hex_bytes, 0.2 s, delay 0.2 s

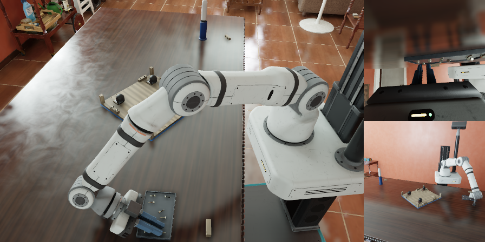R -63 754 372, 84 50 -20, 23 0 97, 10. Base. Camera 776, 0 68 73, 100 0 0

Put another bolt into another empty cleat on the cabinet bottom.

8187FF809800800800E95800800800
